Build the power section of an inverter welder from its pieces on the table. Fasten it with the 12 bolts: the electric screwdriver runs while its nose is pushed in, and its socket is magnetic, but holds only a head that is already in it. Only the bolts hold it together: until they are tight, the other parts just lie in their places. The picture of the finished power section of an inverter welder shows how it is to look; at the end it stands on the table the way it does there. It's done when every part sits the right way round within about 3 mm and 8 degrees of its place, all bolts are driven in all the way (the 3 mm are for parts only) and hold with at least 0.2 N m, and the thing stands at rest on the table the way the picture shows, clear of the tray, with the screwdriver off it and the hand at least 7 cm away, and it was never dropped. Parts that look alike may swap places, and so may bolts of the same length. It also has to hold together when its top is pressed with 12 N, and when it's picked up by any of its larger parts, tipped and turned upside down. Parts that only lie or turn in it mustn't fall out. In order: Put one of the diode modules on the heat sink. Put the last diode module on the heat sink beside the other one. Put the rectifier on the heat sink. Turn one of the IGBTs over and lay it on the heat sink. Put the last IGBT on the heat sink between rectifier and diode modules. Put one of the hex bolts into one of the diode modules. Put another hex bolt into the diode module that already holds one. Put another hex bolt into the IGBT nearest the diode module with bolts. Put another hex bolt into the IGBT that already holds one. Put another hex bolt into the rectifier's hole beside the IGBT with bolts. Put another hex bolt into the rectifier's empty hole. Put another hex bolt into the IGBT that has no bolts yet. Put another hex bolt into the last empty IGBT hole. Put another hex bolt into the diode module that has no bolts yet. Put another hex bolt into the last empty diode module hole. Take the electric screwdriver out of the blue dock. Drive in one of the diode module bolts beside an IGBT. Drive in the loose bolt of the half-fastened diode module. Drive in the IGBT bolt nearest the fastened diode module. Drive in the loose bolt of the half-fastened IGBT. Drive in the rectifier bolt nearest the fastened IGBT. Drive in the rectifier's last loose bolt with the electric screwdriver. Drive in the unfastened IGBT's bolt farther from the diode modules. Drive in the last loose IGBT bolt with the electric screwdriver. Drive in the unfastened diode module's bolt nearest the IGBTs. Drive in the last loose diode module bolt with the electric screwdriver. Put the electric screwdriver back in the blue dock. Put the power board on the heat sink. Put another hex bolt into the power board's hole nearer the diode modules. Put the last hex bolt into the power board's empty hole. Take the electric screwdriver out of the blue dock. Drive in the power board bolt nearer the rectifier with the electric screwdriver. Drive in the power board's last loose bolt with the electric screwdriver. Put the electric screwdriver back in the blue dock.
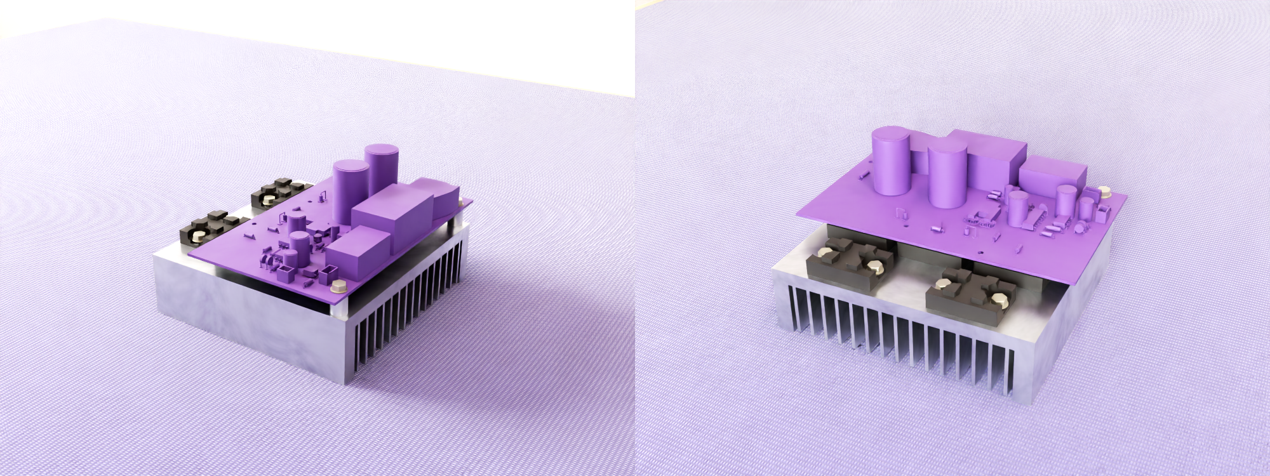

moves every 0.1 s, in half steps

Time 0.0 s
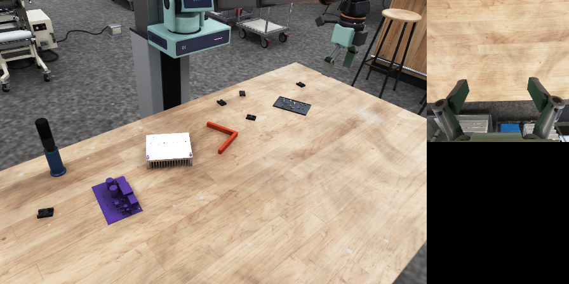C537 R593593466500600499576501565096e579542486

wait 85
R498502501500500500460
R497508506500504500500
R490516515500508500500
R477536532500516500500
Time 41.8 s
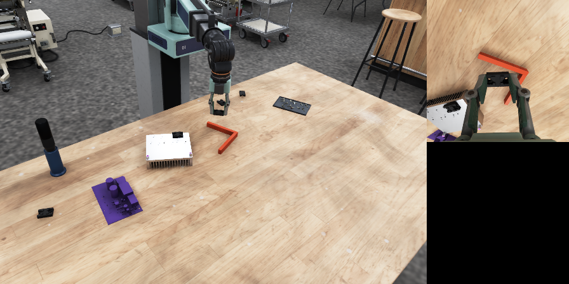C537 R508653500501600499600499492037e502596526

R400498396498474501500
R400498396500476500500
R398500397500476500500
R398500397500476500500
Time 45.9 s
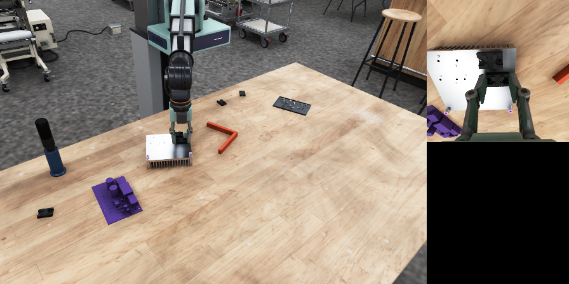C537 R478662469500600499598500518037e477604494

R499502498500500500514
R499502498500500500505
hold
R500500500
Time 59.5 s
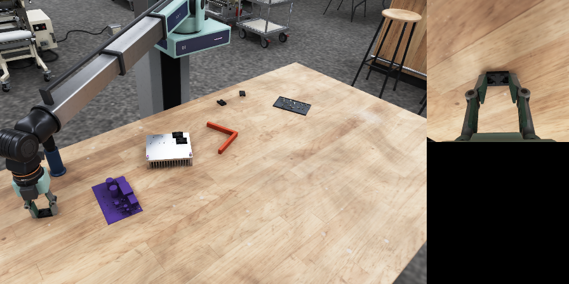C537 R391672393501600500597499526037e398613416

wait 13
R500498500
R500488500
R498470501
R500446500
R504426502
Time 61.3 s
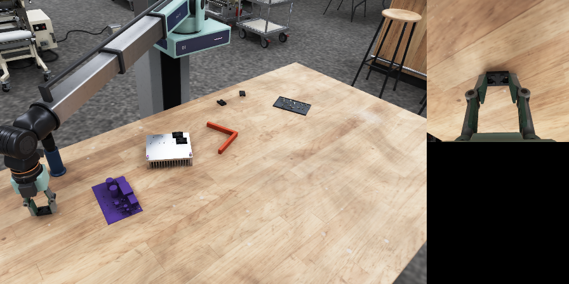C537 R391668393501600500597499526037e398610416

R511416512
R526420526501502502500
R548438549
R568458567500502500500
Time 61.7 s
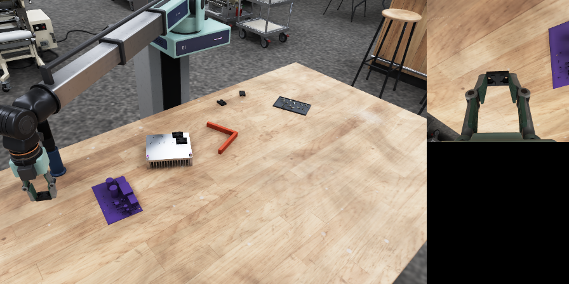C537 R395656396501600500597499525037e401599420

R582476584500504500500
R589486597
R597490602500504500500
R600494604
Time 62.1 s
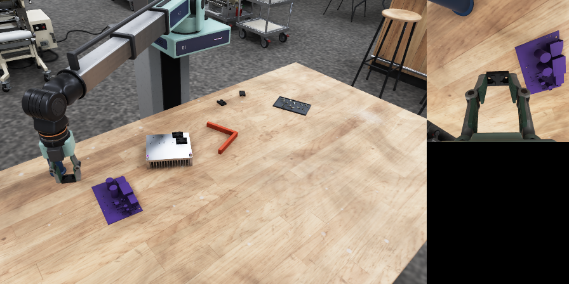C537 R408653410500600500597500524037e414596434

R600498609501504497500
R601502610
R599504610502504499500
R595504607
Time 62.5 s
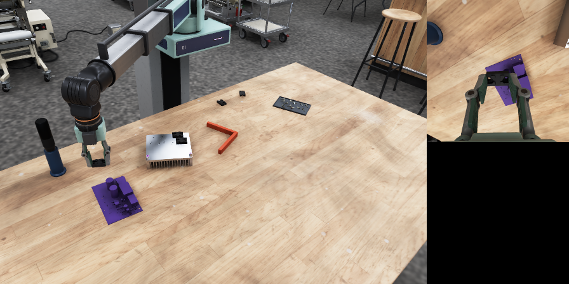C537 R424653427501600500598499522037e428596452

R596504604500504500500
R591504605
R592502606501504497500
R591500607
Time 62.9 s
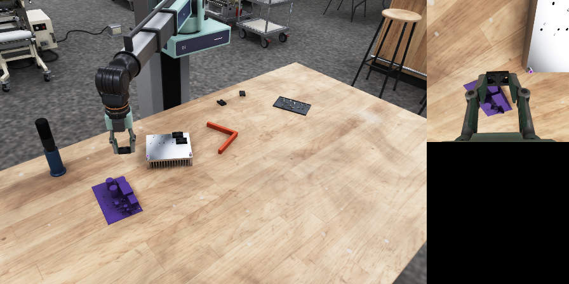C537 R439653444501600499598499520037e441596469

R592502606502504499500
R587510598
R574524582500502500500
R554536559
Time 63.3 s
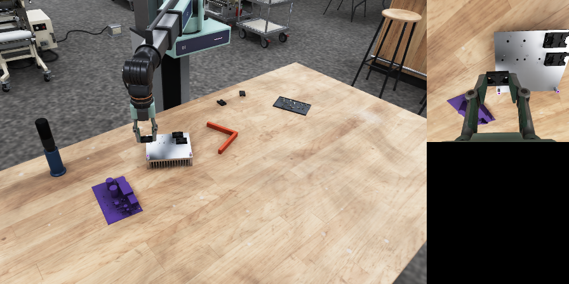C537 R452655460501600500598499518037e453597485

R533540534
R518534515
R507522505
hold
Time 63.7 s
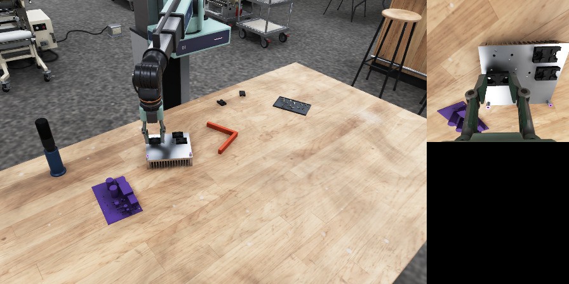C537 R456660464501600500598499518037e457602489

hold
hold
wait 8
R500500500500502500500
R498502501501502502500
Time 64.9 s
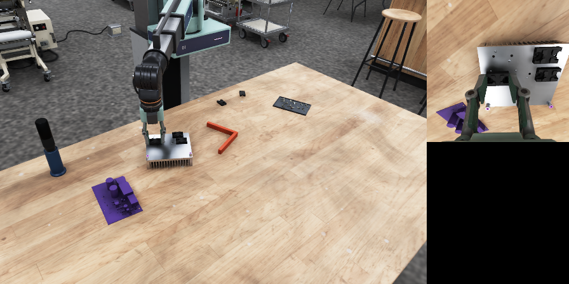C537 R457661464501600500598499518037e457602489

R499504503500502504500
R499508503
R499510503
R500512500
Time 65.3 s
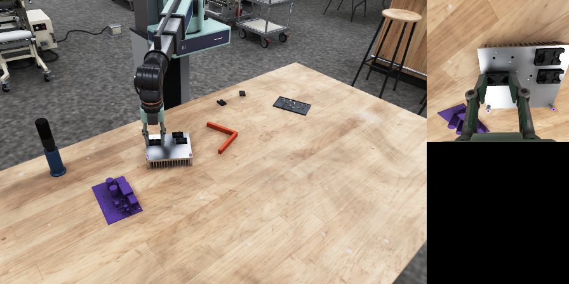C537 R456662465500600500598500517037e458603489

R500512500
R500512500
R500500500
hold
hold
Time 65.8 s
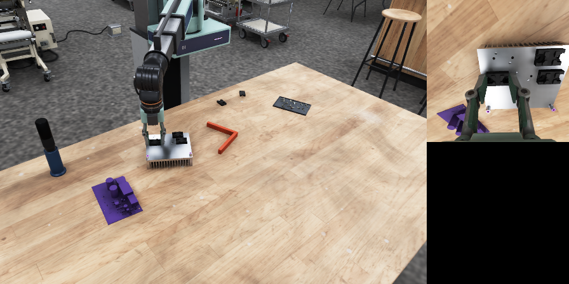C537 R456662465500600500598500517037e458604489

hold
hold
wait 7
R500500500500500500515
R500500500500500500505
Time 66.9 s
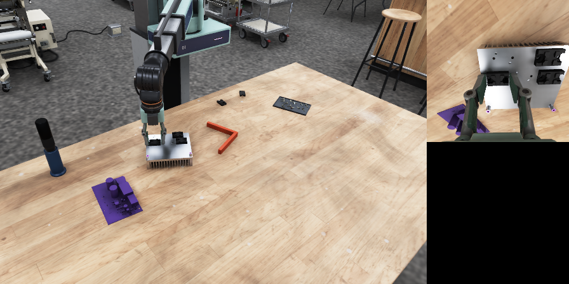C537 R456662465500600500599501517052e458604489

hold
hold
hold
hold
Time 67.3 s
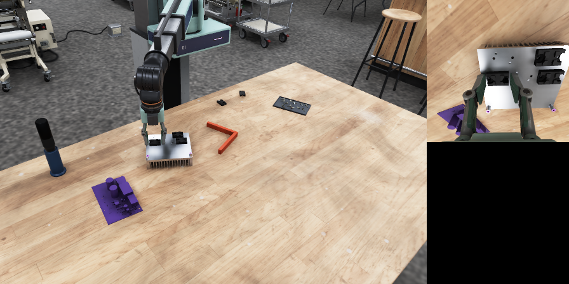C537 R456662465500600500598501517043e458604489

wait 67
R500492500
R500480500
R500462500
R500444500e500444500
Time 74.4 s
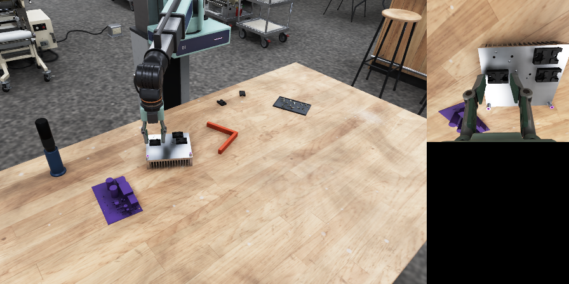C537 R456659465500600500599501517043e458601489

R500430500e500426500
R500418500e499414498
R500416500e499410498
R500418500e499412498
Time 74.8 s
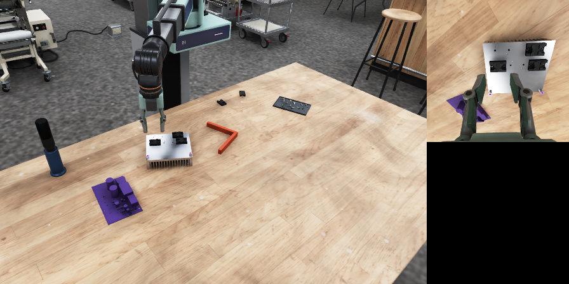C537 R456647465500600500599501517043e458590489

R500426500e499418498
R500438500e499428498
R500454500e499444498
R500472500
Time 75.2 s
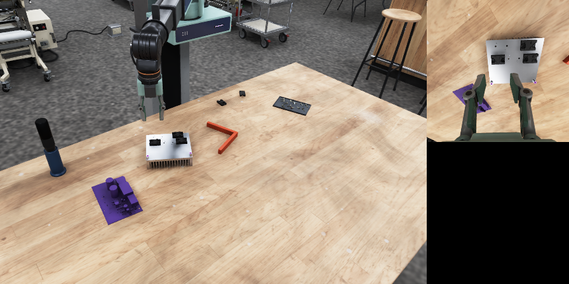C537 R456637465500600500599501517043e458579489

hold
hold
hold
hold
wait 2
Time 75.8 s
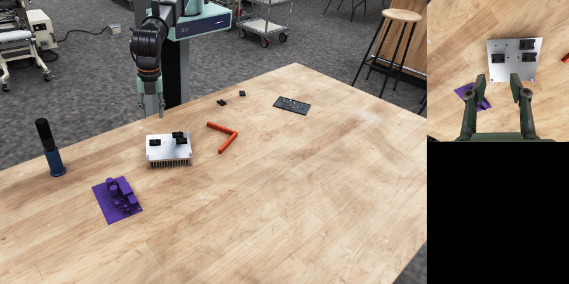C537 R456635465500600500599501517043e458578489

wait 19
B500501500
B500508500
B500520500
B500533500
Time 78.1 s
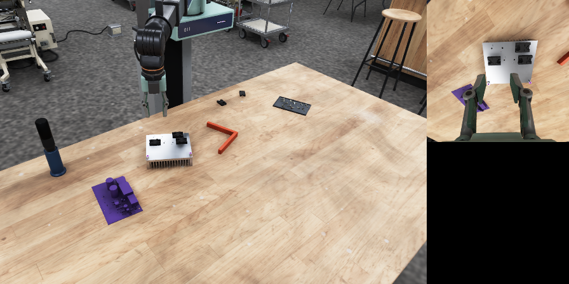C537 R459635467500600500599500517043e461578492

B500544500
B500553499
B500559499
B500563500
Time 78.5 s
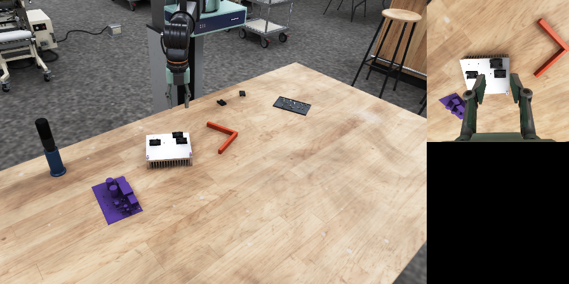C537 R478635484500600500599500517043e477578506

B500565500
B499564499
B499560499
B500554500
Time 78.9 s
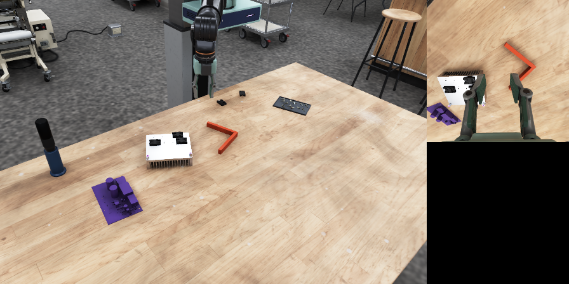C537 R496635500499600500599501517043e497578524

B500545500
B500535500
B500524500
B500512500
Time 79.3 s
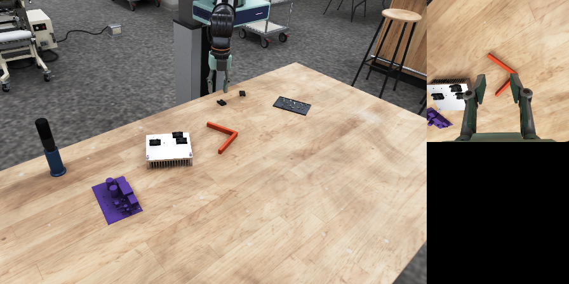C537 R509635511499600500599501517043e510578535

hold
hold
hold
hold
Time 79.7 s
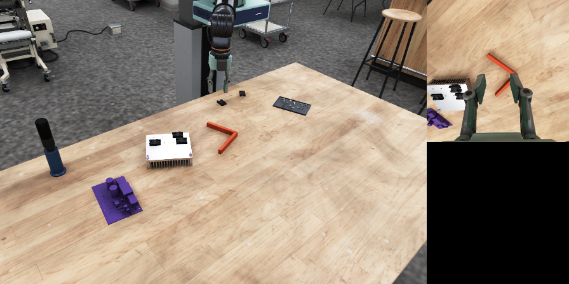C537 R509635510499600500599501517043e510578535

hold
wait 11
R501500502500500500513
R503504510500494500500
R507508521500488500500
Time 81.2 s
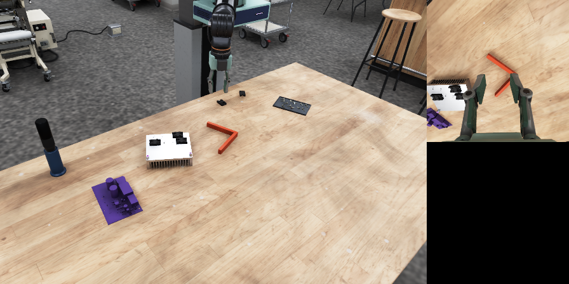C537 R509635511500600500598501517043e510578535

R517520543500474500500
R529532564500460500500
R541540589500444500500
R550544605500432500500
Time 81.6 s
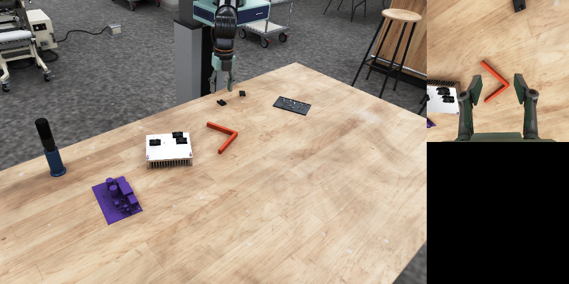C537 R513639519500600500594501535056e514581544

R555548618500426500500
R558550623500422500500
R559552625500422500500
R559552625500420500500
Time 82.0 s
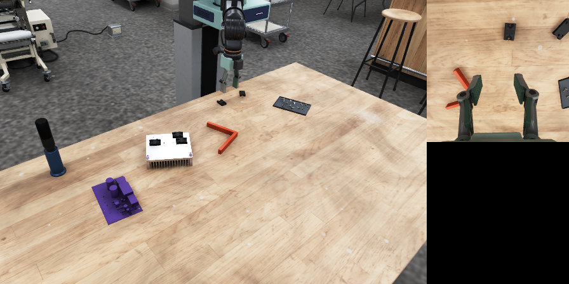C537 R520646536499600500575501566056e521588563

R561552624500420500500
R559554625500420500500
R558554623500422500500
R555554618502422499500
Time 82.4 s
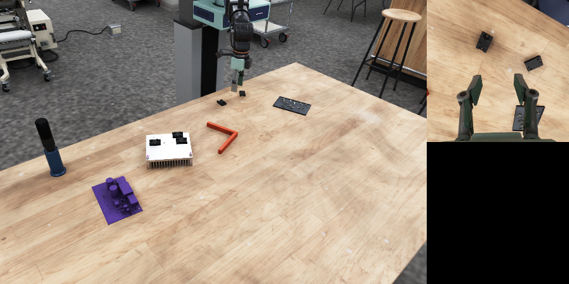C537 R530655555499600499540501592056e529594582

R550552609502430499500
R542550595502438499500
R529544568500456500500
R518538540500474500500
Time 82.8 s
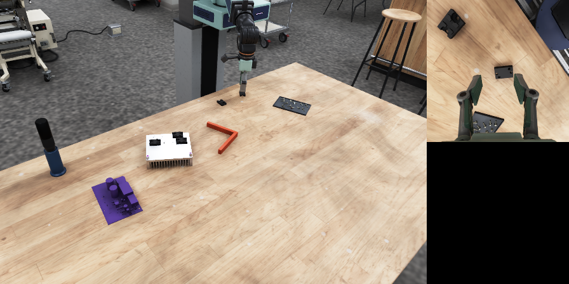C537 R537663572499600500503500600056e534600597

R508526518
hold
R501506502502498499500
hold
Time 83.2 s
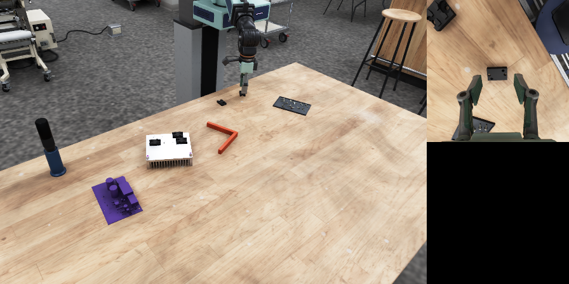C537 R539667575499600499495501600056e535603599

hold
hold
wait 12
R500500500500500496500
R500500500499500489500
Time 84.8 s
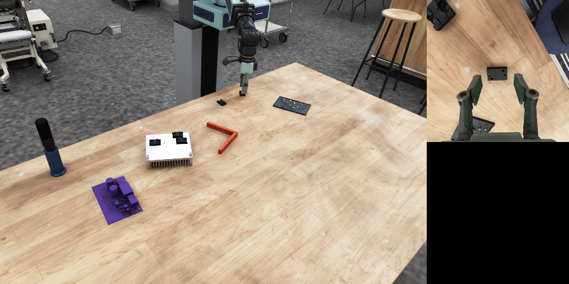C537 R539667575500600500494500600056e535603599

R496502500500500479500
R493506499502500467500
R490506499503502457500
R491506496502502451500
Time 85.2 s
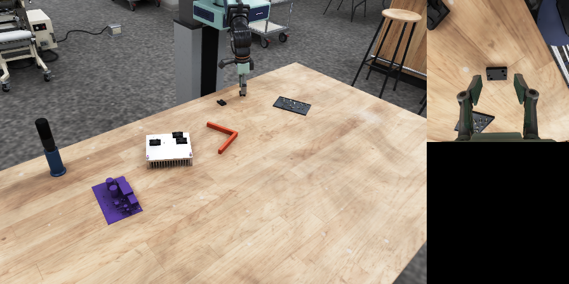C537 R538668576512599501495500600056e527604598

R494506497501502449500
R494506497500500447500
R493506499501500449500
R490506499501500453500
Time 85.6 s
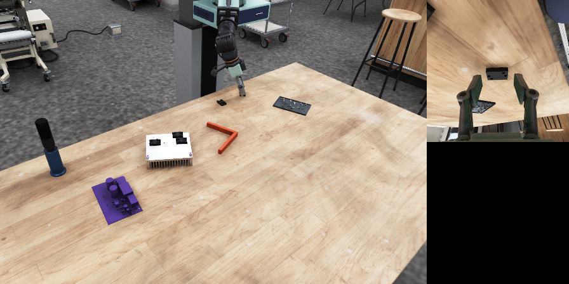C537 R537669575542591502495500600056e514608597

R493508499500500463500
R496512500501500477500
R498512501501500486500
hold
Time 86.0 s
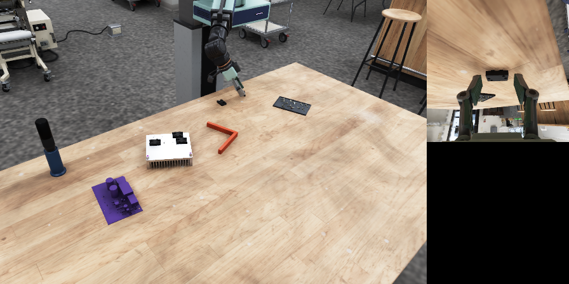C537 R536670575555583502495500600056e507614597

hold
hold
hold
R500500500500500500470
hold
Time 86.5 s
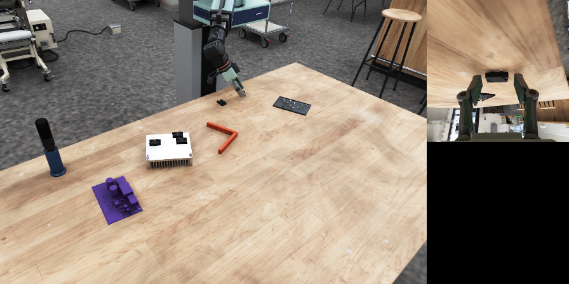C537 R536671575557582503495500600056e507614596

hold
hold
hold
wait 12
R500494500499500503500
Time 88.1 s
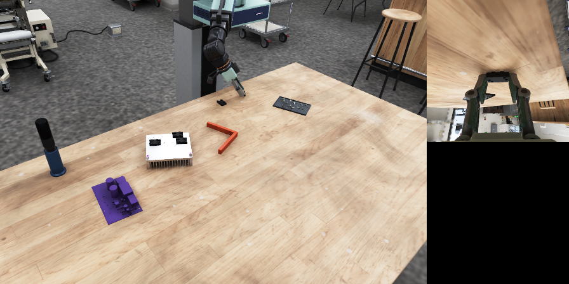C537 R536671575557582503495500600038e507614596

R502488499498500505500
R503484501500500516500
R504488500500500528500
R504492500499500539500
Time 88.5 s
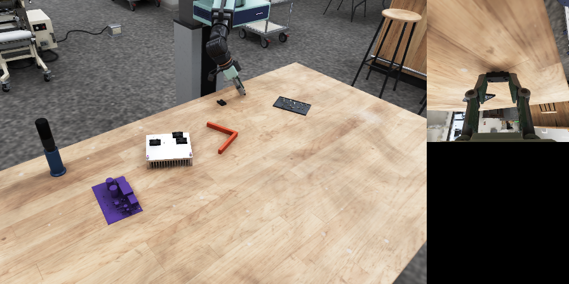C537 R536669575551586502495500600038e510611597

R506494499497500548500
R506494499497500552500
R507492501497500555500
R507490501497502555500
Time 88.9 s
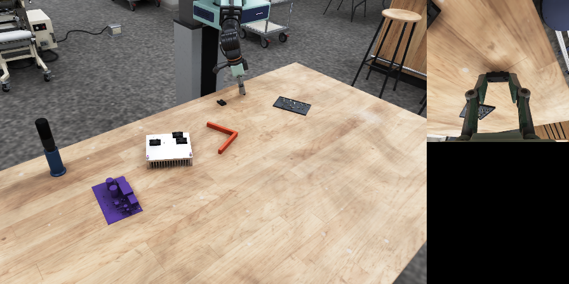C537 R537668575530595502495500600038e522605598

R508492502497500555500
R510494501497500555500
R512494500497500557500
R512496500497500557500
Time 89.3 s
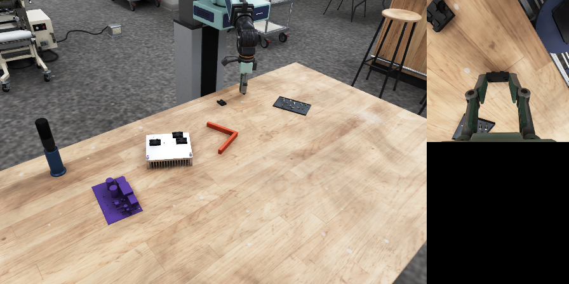C537 R538667575501600500495500600038e536603599

R509498500497500557500
R506500499497500557500
R506500499497500557500
R507500501497500557500
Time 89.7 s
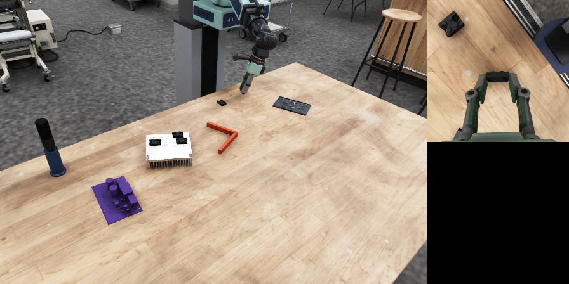C537 R540667575466594498495500600038e551605599

R507502501497500557500
R507504501497500557500
R506508499499500556500
R506508499498500554500
